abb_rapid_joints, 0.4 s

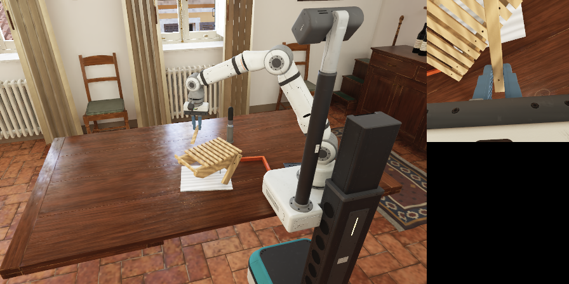R joints -54 28 88 -2 64 -104, 396 459 250, 2 -1 -100, 36 93 0, 15. Torso joints 455. Base. Camera -794 689 874, 84 -22 -50, -25 -97 0
MoveAbsJ [-54.3,27.6,88.4,-1.5,63.8,-103.8], vmax, fine, tool0;
g_MoveTo 15.0;
Set_torso [455.0];
Set_base [0.0,0.0,0.0];

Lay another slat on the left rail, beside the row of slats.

MoveAbsJ [-59.6,27.7,89.8,-2.6,61.5,-115.6], vmax, fine, tool0;
g_MoveTo 11.1;
